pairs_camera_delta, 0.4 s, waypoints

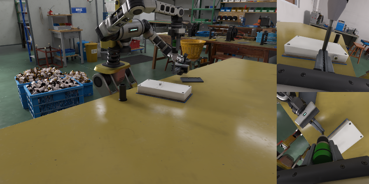R 227 -272 1372, 0 93 36, 46 32 -83, 36. L 231 -127 1435, -54 36 -76, -84 -20 51, 2. Base. Camera 490, 0 -93 -36

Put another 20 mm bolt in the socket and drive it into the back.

R: position x=+0 y=+0 z=+0 rotation rx=-0.1 ry=+0.1 rz=-0.2 grip=-10 | L: rotation rx=-0.2 ry=+0.0 rz=+0.1 grip=+16 | base forward=+0 left=+0 turn_left=+0.0
